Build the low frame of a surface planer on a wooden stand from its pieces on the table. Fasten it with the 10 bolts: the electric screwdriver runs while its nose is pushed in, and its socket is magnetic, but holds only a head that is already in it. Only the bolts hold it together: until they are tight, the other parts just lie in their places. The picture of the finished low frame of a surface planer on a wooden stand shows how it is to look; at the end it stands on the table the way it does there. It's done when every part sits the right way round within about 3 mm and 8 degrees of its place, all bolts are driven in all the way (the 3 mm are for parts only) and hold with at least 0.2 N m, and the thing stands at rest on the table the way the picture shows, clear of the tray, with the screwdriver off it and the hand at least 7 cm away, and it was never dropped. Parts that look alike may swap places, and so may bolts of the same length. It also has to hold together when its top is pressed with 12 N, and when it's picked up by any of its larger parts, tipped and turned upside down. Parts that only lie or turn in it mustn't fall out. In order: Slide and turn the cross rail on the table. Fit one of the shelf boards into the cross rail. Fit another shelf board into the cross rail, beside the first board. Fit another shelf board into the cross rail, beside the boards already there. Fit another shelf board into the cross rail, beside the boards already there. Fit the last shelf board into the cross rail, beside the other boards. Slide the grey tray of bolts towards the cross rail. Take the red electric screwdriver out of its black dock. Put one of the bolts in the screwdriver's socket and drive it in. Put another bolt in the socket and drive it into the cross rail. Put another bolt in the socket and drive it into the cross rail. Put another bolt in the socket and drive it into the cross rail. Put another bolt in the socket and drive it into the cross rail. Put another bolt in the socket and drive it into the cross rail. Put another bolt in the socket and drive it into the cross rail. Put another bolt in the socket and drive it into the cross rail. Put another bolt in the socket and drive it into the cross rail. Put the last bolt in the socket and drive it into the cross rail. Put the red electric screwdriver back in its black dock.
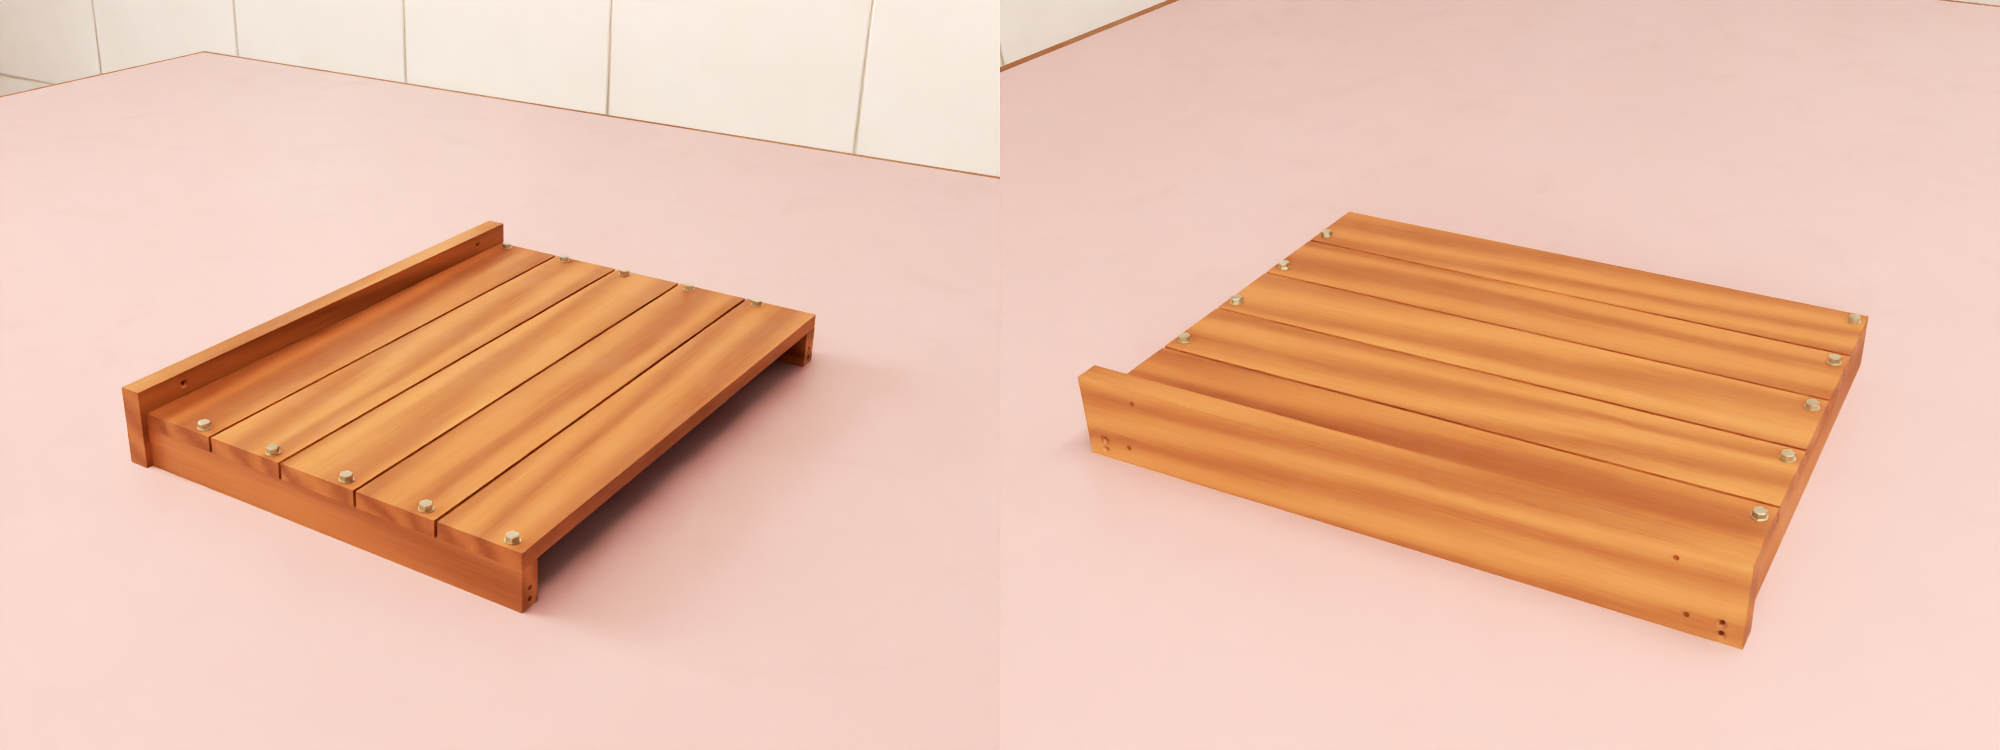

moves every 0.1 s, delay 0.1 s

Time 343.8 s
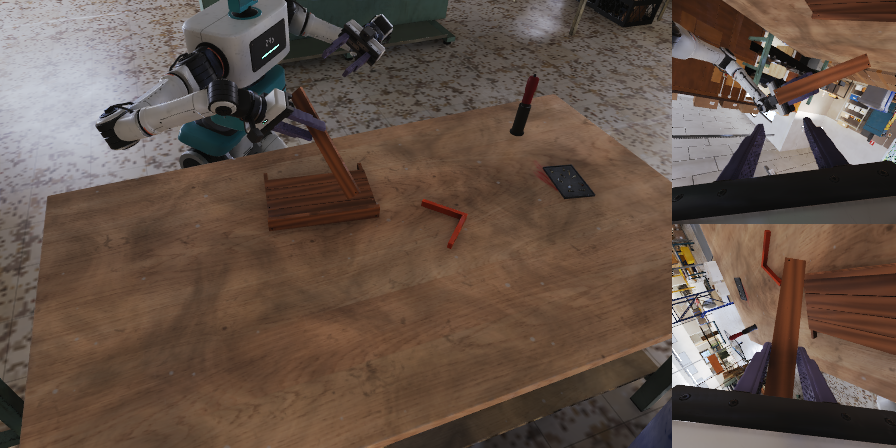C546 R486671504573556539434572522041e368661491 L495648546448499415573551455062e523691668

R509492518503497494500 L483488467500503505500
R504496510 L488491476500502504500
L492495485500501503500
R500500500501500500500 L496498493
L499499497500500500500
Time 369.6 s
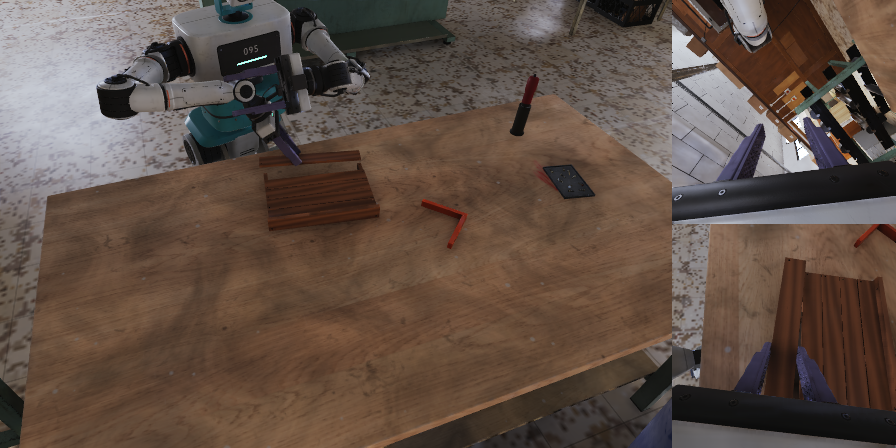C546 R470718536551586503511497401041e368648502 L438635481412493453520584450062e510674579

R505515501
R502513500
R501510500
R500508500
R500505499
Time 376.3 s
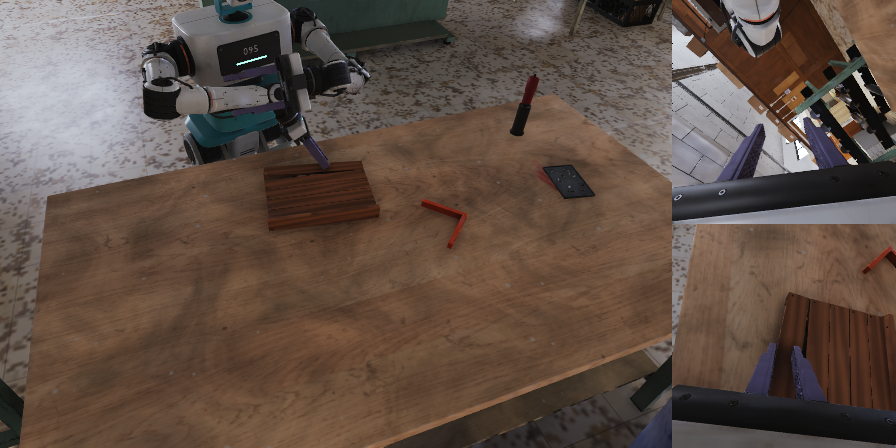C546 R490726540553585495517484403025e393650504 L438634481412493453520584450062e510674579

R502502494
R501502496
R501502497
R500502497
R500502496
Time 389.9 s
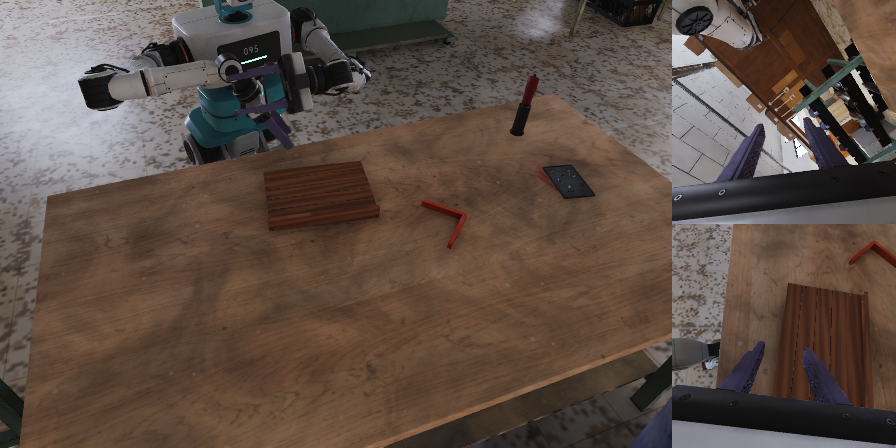C546 R465700535550586510519500402062e360643503 L441635482413493450521584451062e511675580

R510500506500497500500 L516500504500497500500 B500500531
R510500506500497500500 L517500504500497500500 B500500538
R509500507500497500500 L516500505500497500500 B500500545
R509500508500497500500 L515500506500497500500 B500500552
R508500508500497500500 L514500506500497500500 B500500558
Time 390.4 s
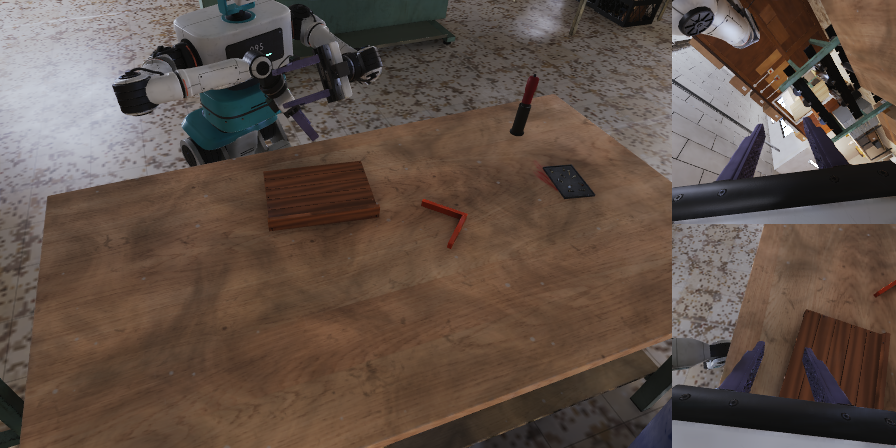C546 R482700547547586519538500408062e381642498 L469635490425493434531584456062e520676598

R507500507500497500500e508497502 L513500506500497500500 B500500563
R506500506500498500500 L510500506500498500500 B500500567
R505500506500498500500 L509500506500498500500 B500500571
R504500506500498500500 L508499506500498500500 B500500575
R503500505500498499500 L507500506500498500500 B500500578
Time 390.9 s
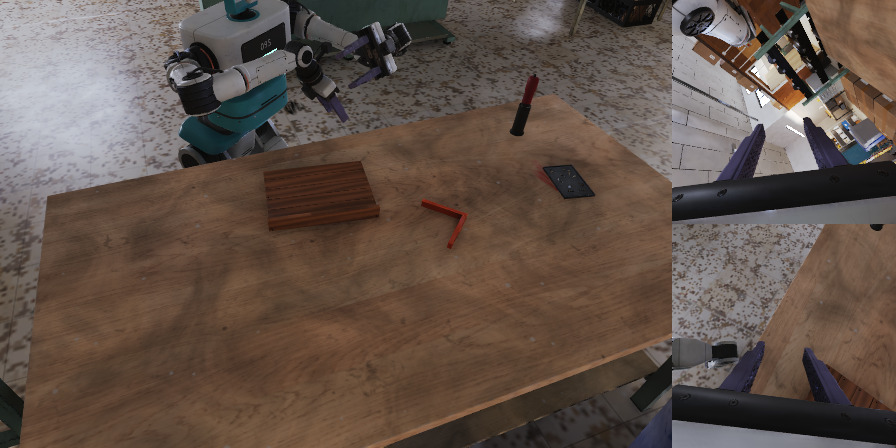C546 R501700571538586533565500424062e418642496 L507635513449493414543584468062e526678630

R502500505 L505500506 B500500580
R501500504500499500500 L503500504500499500500 B500500581
R501499503 L502500503 B500500581
B500500581
B500500580
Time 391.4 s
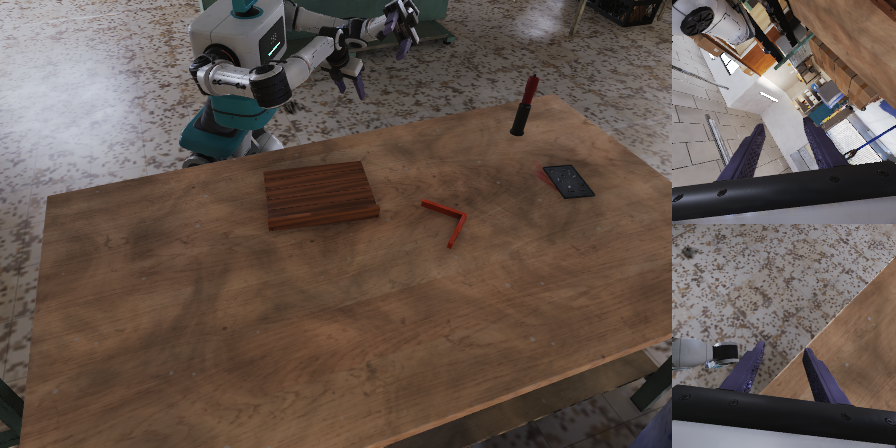C546 R513700603526586544586500449062e459642505 L537635550480493402551584484062e518678667

R500500499 L499500499 B500500577
R500500497 L498500497 B500500574
R500500496501501500500 L498500494500501500500 B500500571
R499500495 L498499493500502500500 B500500568
R500500494500502500500 L498499493 B500500563
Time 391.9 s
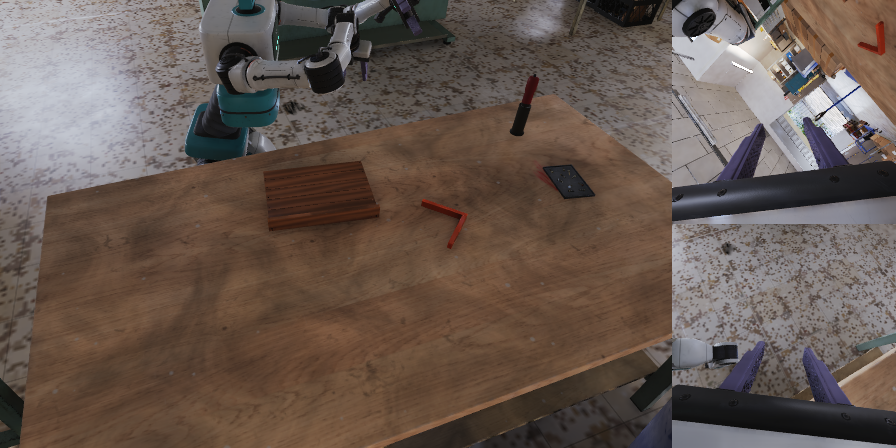C546 R514700631512586550597500475062e490642522 L552635587508493401554584498062e501678695

R501500494 L498500491500502500500e502497495 B500500557
R502500492500502500500 L498500488500502500500 B500500551
R502500490500503500500e496497491 L499500487500502500500 B500500545
R502500490500503500500 L498500486500503500500 B500500538
R502500490500503500500 L498501485500503500500 B500500530
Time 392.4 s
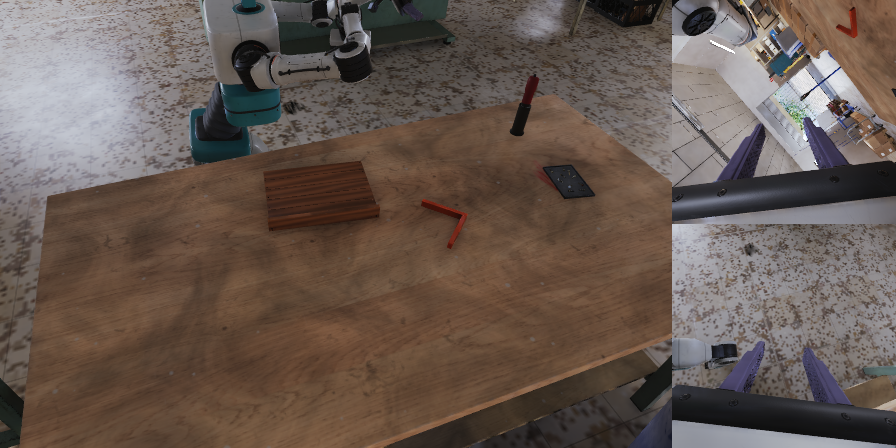C546 R511700647504586551600500491062e508642536 L556634609524493403553584507062e485677708

R503501489500503500500 L499501484500503500500 B500500522
R503500489500503500500 L499500483500503500500 B500500515
R503500489500504500500 L499500483500504500500 B500500507
R503500489500503500500 L499500484500503500500 B504500502
R503500490500503500500 L499499486500502500500 B512500500
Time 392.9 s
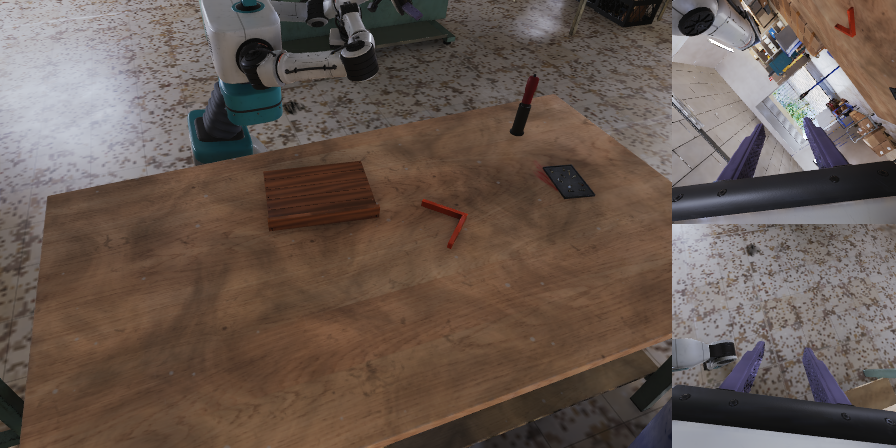C546 R511700647504586551600500491062e513642538 L556635610523493403553584506062e481675706

R503500494 L501501491500502500500 B523500499
R502501497 L502501496 B534500499
B544500500
B551500500
B557500500
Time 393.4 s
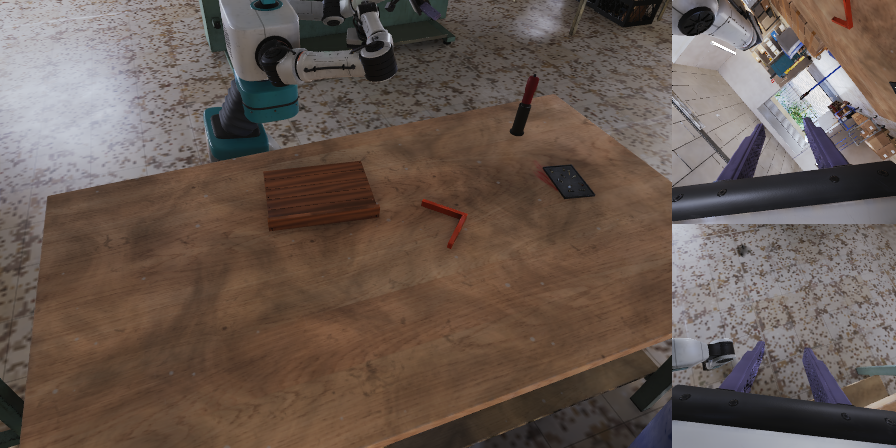C546 R529700649506586551599500488062e525643539 L572634611521493402554584505062e496675706

B562500500
B564500500
B565500500
B564500500
B561500500
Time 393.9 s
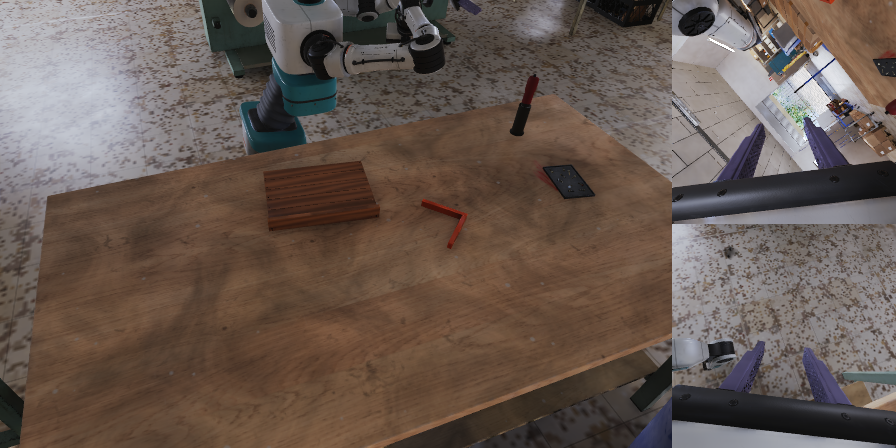C546 R562700660506586551599500489062e558643550 L606634621521493402553584505062e529674716

B555500499
L499500500 B549500499
B541500500
B532500500
B521500500
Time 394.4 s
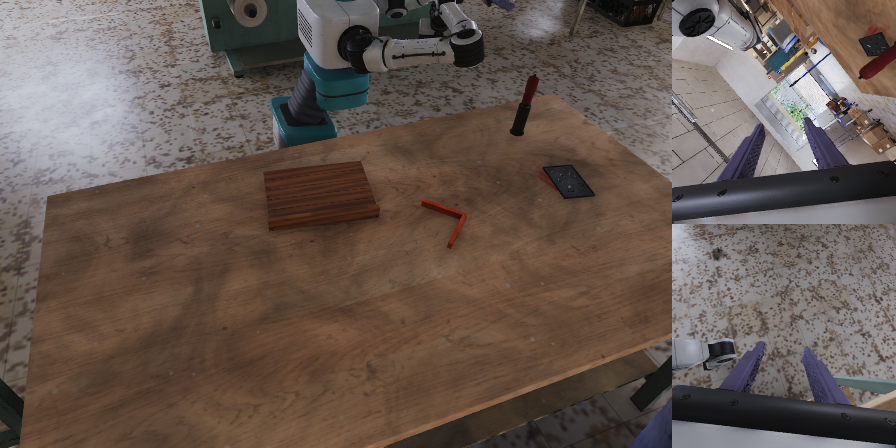C546 R589700668505586551599501488062e586643558 L633635630521493402553584505062e557675725

B510500500
B502500498
R499499498500501500500 L498499497 B500500494
R501500496500502500500 L499500493500501500500 B500500488
R502500493500502500500 L500501490500502500500 B500500482
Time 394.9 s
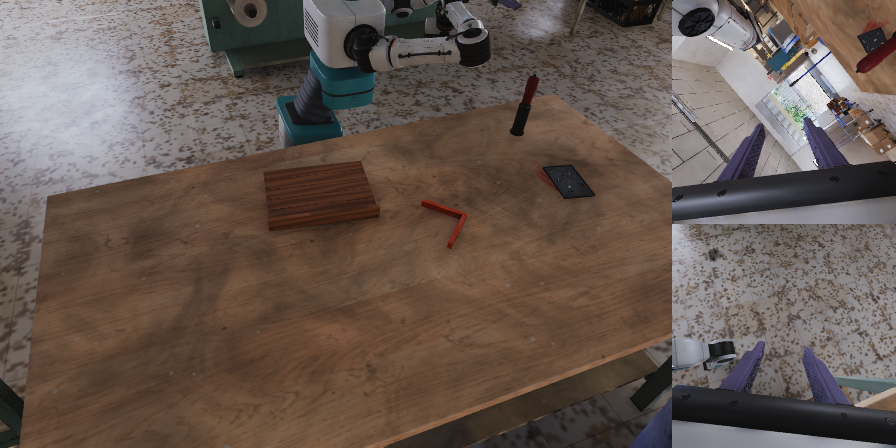C546 R593700668507586550599501486062e591643559 L635634628519493402554584504062e563675726

R502500491500502500500 L499499488500503500500 B500500476
R501499491500503500500 L497499486500503500500 B501500470
R501500491500503500500 L497500487500502500500 B501500465
R501500491500502500500 L498500488500502500500 B500500459
R501500491500502500500 L497500488500502500500 B500500454
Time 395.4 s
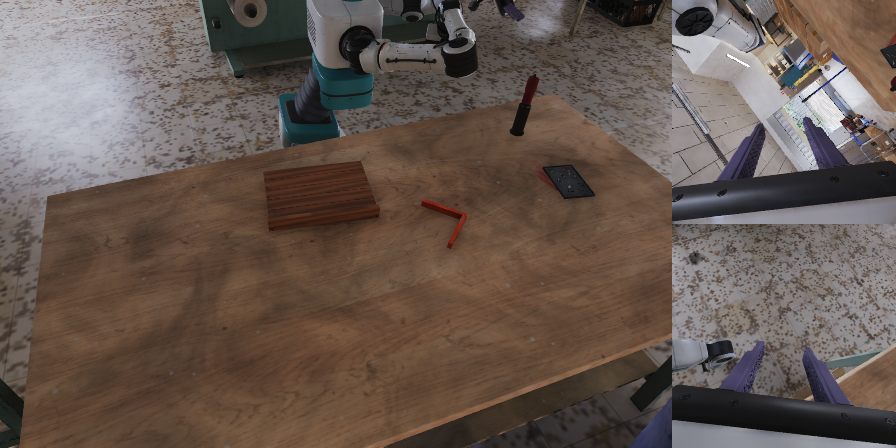C546 R595700652514586549596501471062e579644546 L631635606503493400554584496062e572673713

R500500491500503500500 L496500488500502500500 B500500449
R500500492 L496501490500502500500 B500500445
R500500492500502500500 L495500490500502500500 B500500440
R499500493500502500500 L495500490500502500500 B500500436
R498500494500502500500 L495500491500502500500 B500500433
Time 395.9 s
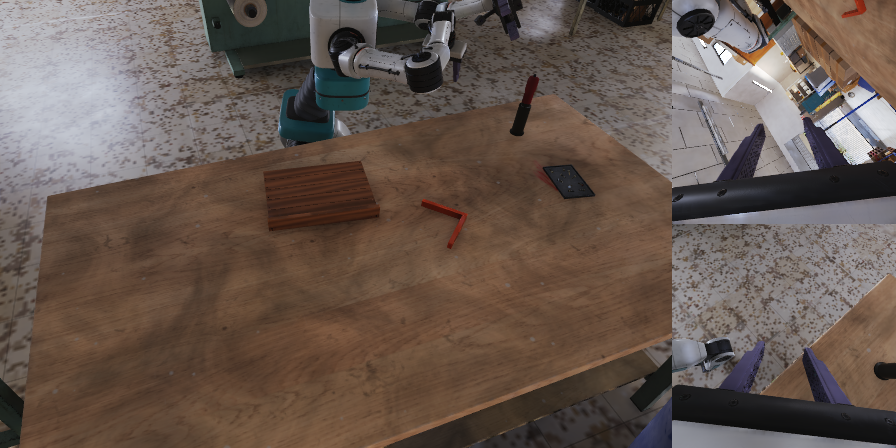C546 R593700626526586544585501447062e553645527 L616635572478492403551584482062e583672690

R498500494500502500500 L496500493500502500500 B500500429
R499500495e494497498 L495500494 B500500426
R499500495500501500500 L495500494500501500500 B500500423
R498500496499502500500 L496499495 B500500421
R497500496 L496499496500501500500 B500500420
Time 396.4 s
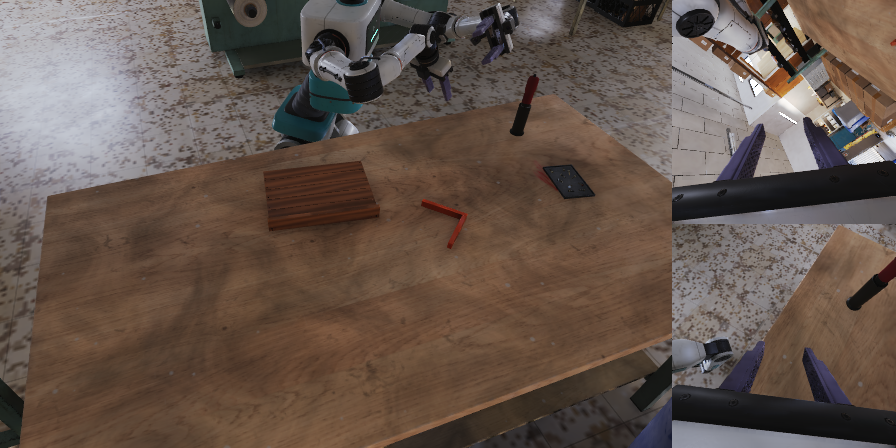C546 R581700596539586533564500424062e514644514 L587635538448492415542584467062e589670660

R498500498 L497500498 B500500419
R499500498 L498500499 B500500417
R498500499500501500500 L497500499500501500500 B500500416
R498500499 L497500499 B500500417
B500500417
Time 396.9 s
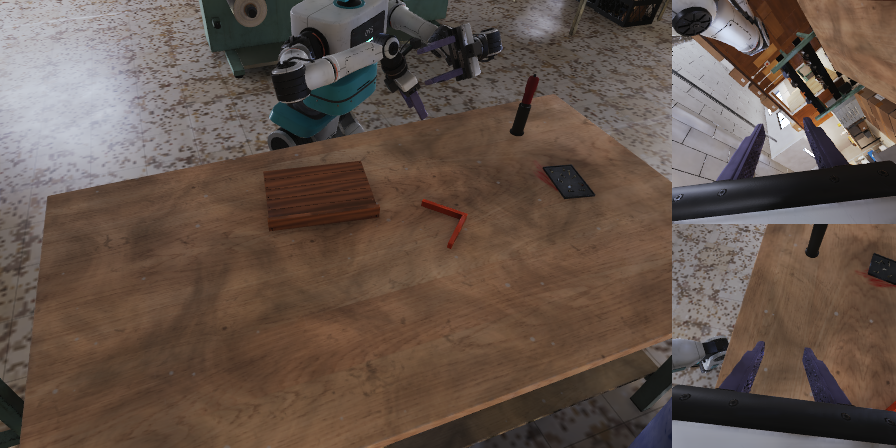C546 R560700570548586518535500406062e470645515 L545635514423493437529584455062e587669628

R501500500 B500500418
L502500500 B500500419
R501500501 L503500500500499500500 B500500421
R502500501500499500500 L504500500 B500500423
R503500502 L504500501500499499500 B500500425
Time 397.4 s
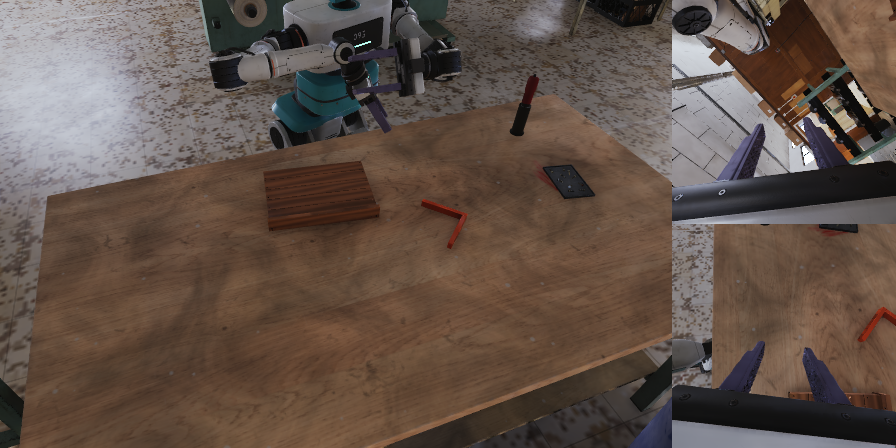C546 R533700554551586503505500400062e430645529 L502635504407492463514584448062e576669600

R503500502500499500500 L505500501 B500500428
R504500502500499500500 L506500500500499500500 B500500432
R505500501500498500500 L507500499500498501500e510502502 B500500435
R506500501 L508500499500498500500 B500500439
R506500501500499500500 L508500499500498500500 B500500443
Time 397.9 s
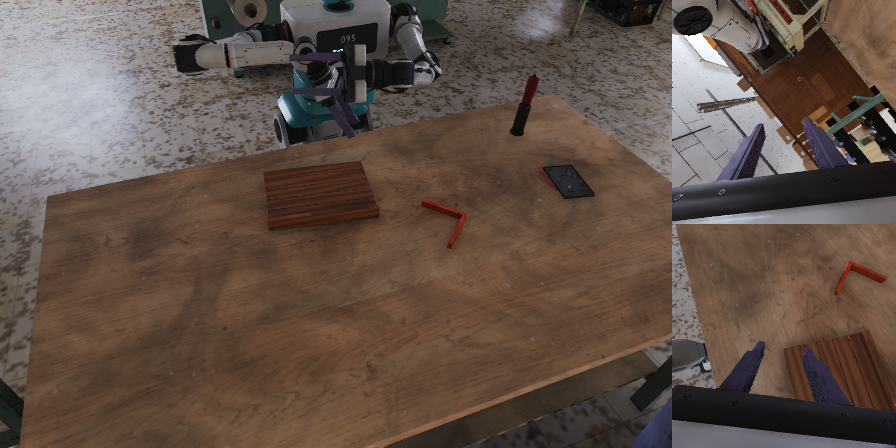C546 R509700547550586490481500402062e402645550 L467635507401493487501584446062e564670580

R506499501500498500500 L509500499500498500500 B500500448
R507500501 L510501498500498500500 B500500453
R508500501500498500500 L511500497500498500500 B500500458
R508500500500497500500 L511500497500498500500 B500500464
R508500500500497500500 L511500496500497500500 B500500469
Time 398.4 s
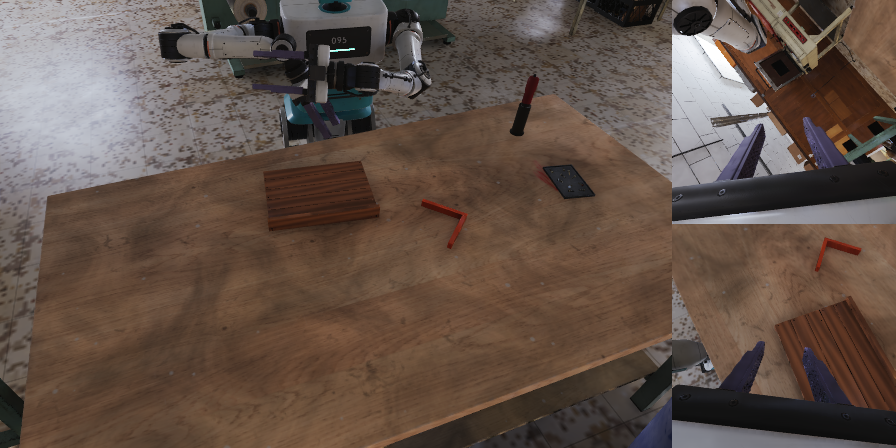C546 R494700546548586483466500406062e388644567 L447635512400493502493584447062e554671568

R508500500500498500500 L512500496 B500500474
R508500500500498500500 L512500496500498500500 B500500480
R509500500500498500500 L512500496500497500500 B500500487
R510500500500497500500e508495493 L512500496500497500500 B500500493
R510500500500497500500 L513500496500498500500
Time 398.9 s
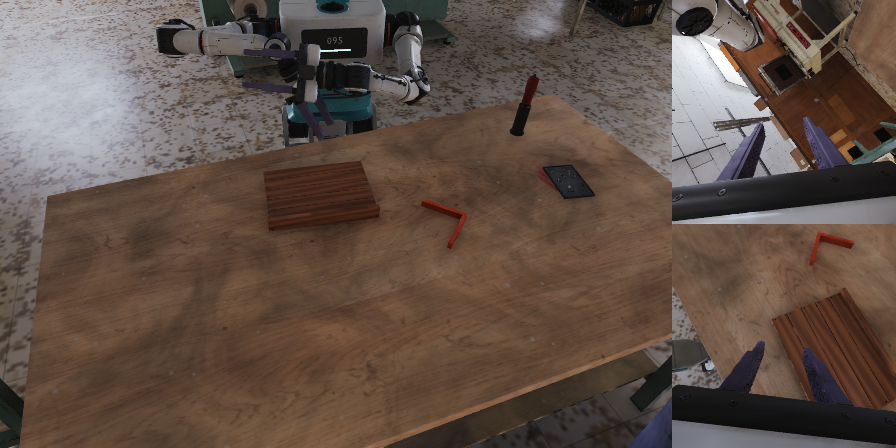C546 R491700546548586481463500407062e385644574 L443635514400493504492584447062e553673562

R508501500500498500500 L511500496500498500500
R505501500 L508501497
R503499500500499500500 L503499499500499500500
R501499500 L501499500
L500500500
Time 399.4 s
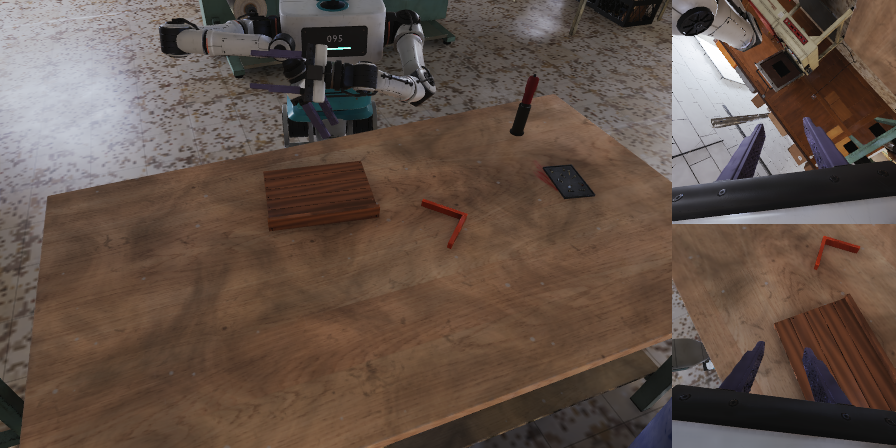C546 R494700546548586483466500406062e388642571 L447635512400493501493584447062e557674562

L501500500
L500500500
hold
hold
L500500500
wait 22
L503499500
L508498501500499498500
L516496502501498497540
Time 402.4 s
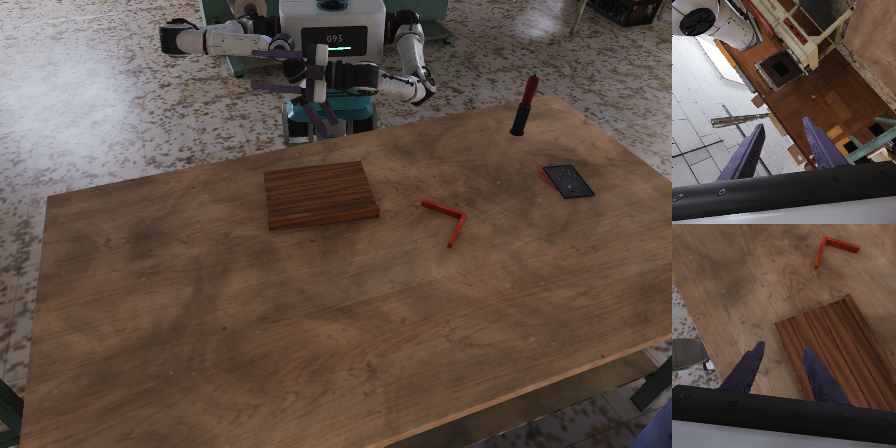C546 R494700546548586483466500406062e388642571 L448634512400493501494584447062e557674562

L527494504501497495540
L538492505501496493540
L546489506501496491540
L548488506501496490531e541478509
Re500500500 L548489505502495490500
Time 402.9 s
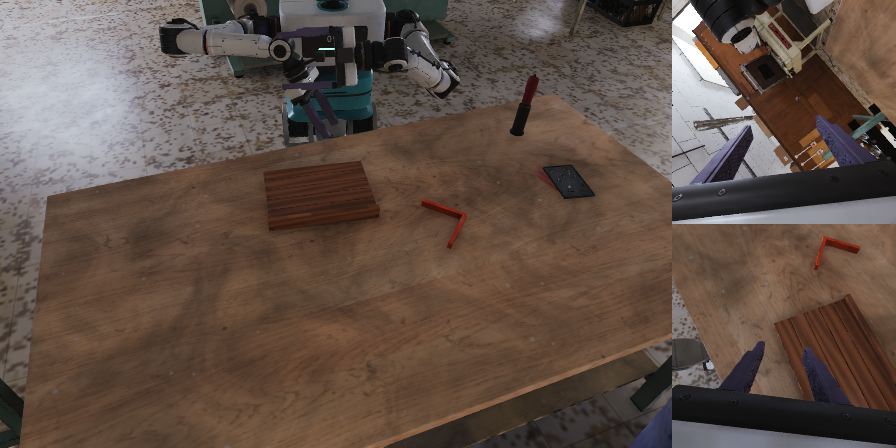C546 R494700546548586483466500406062e388642572 L467630515400506494509585448102e574669564

L549492504502495491500
L550495507501496491500
L550500507502496490500
L549501506502495490500
L549503507501495490500
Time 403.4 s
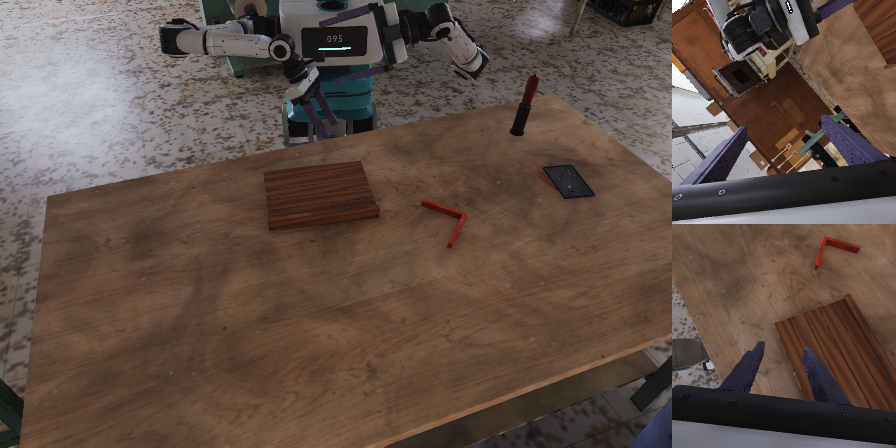C546 R494700546548586483466500406062e388642572 L494627517404525485529583453118e594659572

L551505507501495490500
L552506507502495490500
L553508508502495490500e522490521
L553510509502495490500
L552512510502495490500
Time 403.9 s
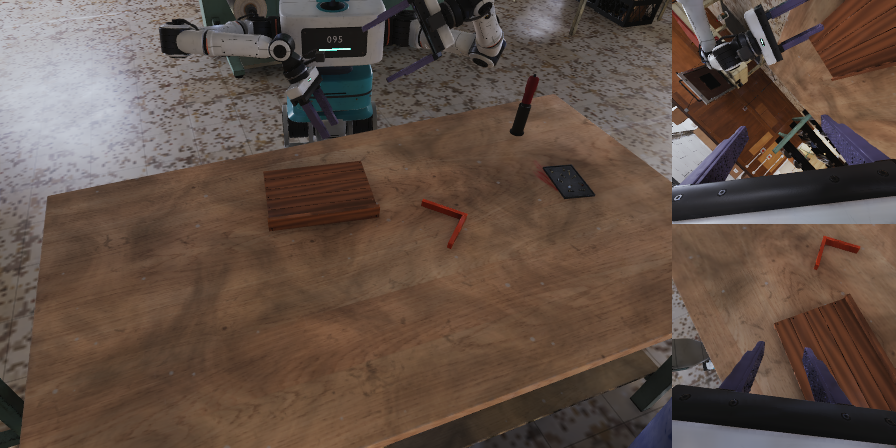C546 R494700546548586483466500406062e388643572 L523631521413542476549577459118e608655583

L551513509502496490500
L551513508502496490500e516495520
L552513507502495490500
L552516507502495489500
L553518505502495490500
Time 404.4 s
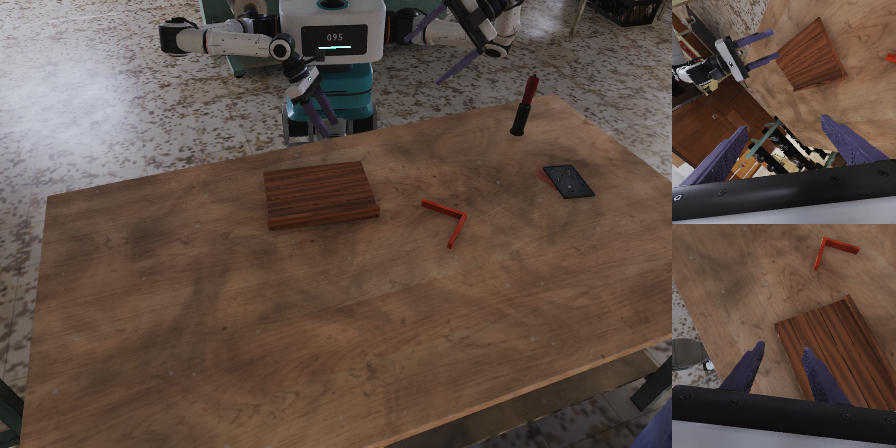C546 R494700546548586483466500406062e388642571 L552638525425558469566567467118e618653595

L553519505502495490500
L553519505502495490500
L551519505502495490500
L550519507502495490500
L549519510502495490500e508499519
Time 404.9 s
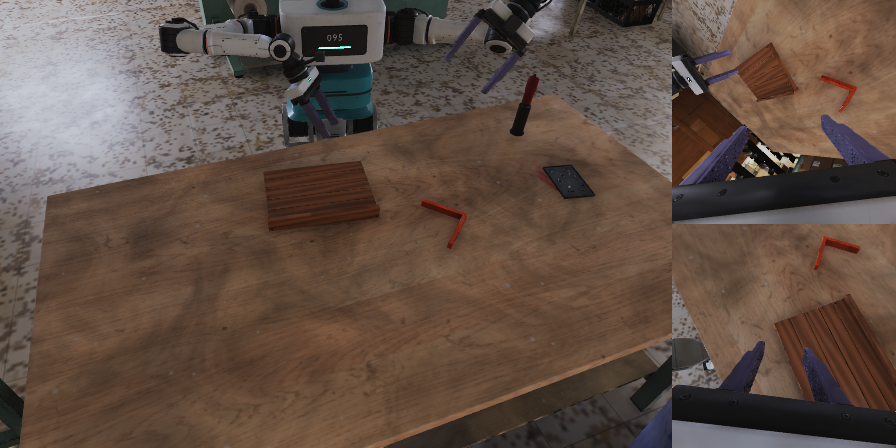C546 R494700546548586483466500406062e388642571 L582648528440572465580555475118e624653604

L549520510501495490500
L549522508501495491500
L548525507502495491500
L549526506502495491500
L549527507502495491500
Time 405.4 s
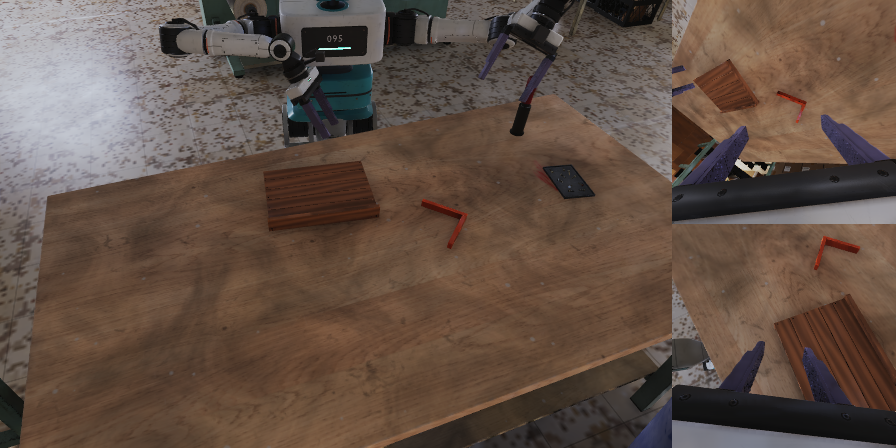C546 R494700546548586483466500406062e388642572 L609661532457582462590540484118e628655613

L548529507502495491500
L547529506501495490500
L546529506501495491500
L544529507501495491500
L543531508501495492500
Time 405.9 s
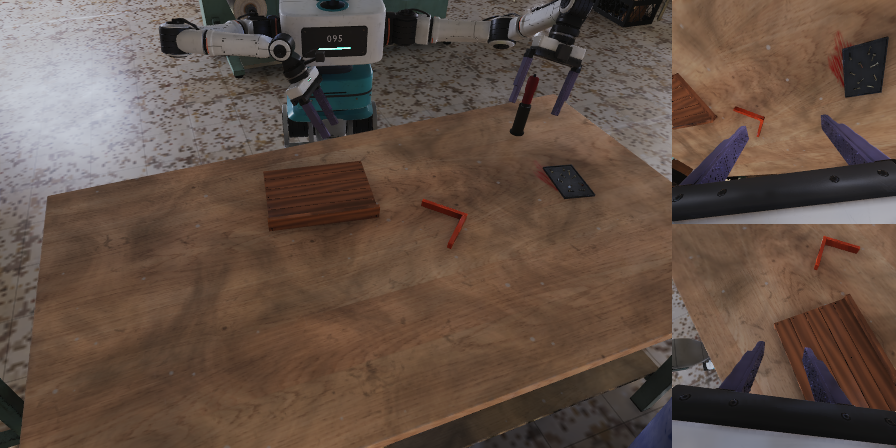C546 R494700546548586483466500406062e388642572 L635677535474588461597525494118e630658620

L542532509501495492500
L542533508502496492500
L543534507502496492500
L543534505501495492500
L540531505501496492500
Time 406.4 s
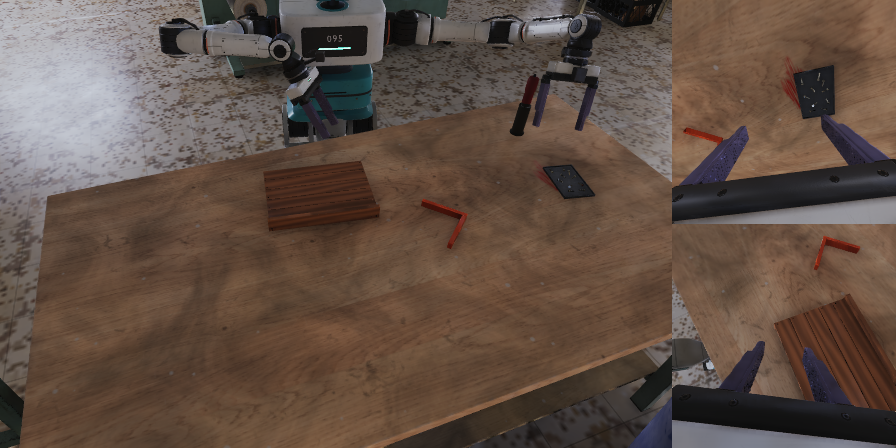C546 R494700546548586483466500406062e388642572 L659695539491592461599511502118e632661626

L535527505501496493500e500500503
L528521504500497495500
L519514503500498496500
L510509501
hold
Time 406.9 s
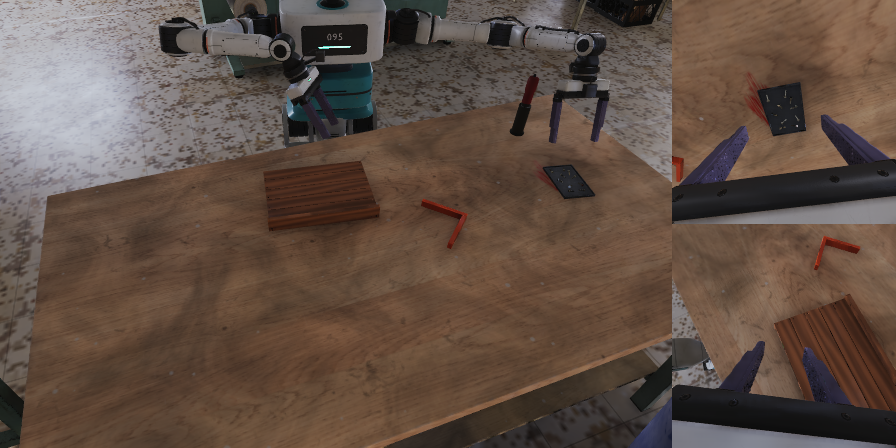C546 R494700546548586483466500406062e388642571 L675707541502593462600501508118e632662627

L500501500500499499500
L500500500
hold
hold
hold
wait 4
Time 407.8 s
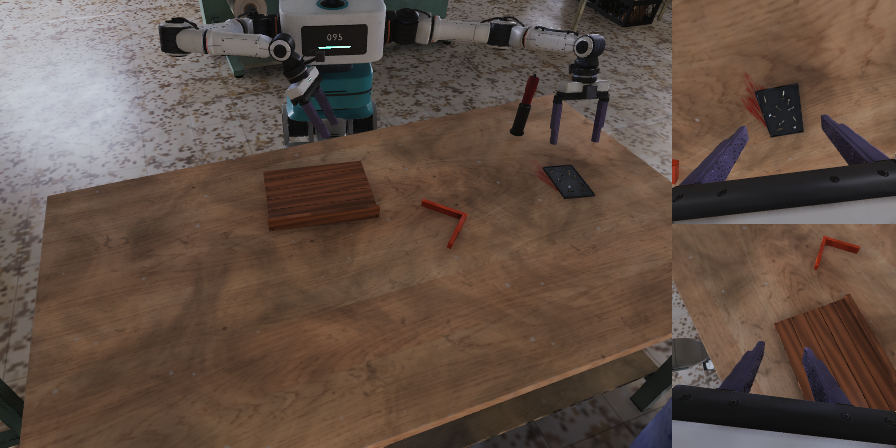C546 R494700546548586483466500406062e388642571 L675708541503593462600500508118e632662627

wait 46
L500502499
L499505497
L499511494
L499518490500499500500
L499523487500498500500
L500528485500498500500
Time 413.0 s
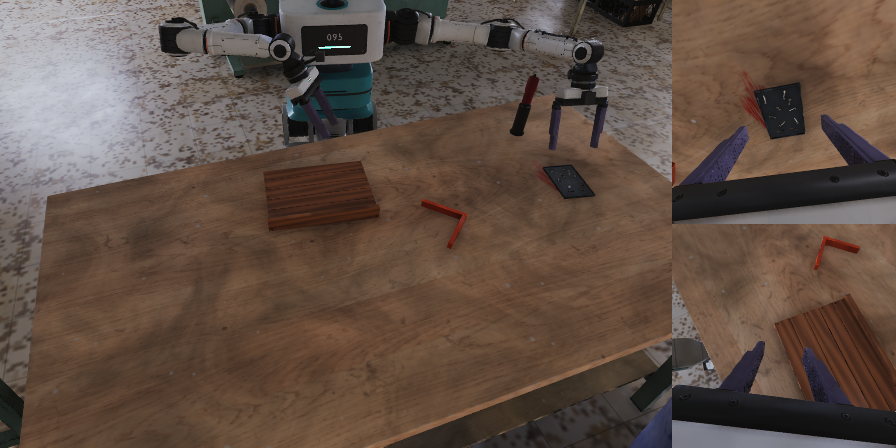C546 R494700546548586483466500406062e388642571 L675713538503593462600500509118e632664625

L500529484500498500500
L500528485
L499524488
L500520491
L501515493
